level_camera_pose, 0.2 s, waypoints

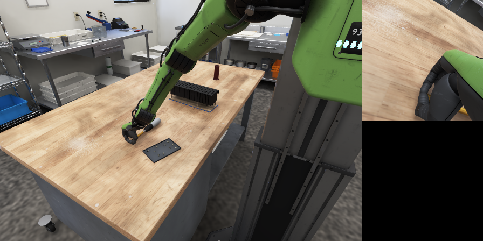R -246 607 750, -7 100 -5, -74 -1 67, 0, tips 17 38 106, 19 51 108, 6 44 65, -10 42 57. Base. Camera 606, 0 54 84, 100 0 0
R438652438493600495426499567000t500500500i500500500m500500500r500500500 B500500500

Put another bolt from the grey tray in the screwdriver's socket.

R439652438494600495426499567000t500504498i501496497m500500501r500499500
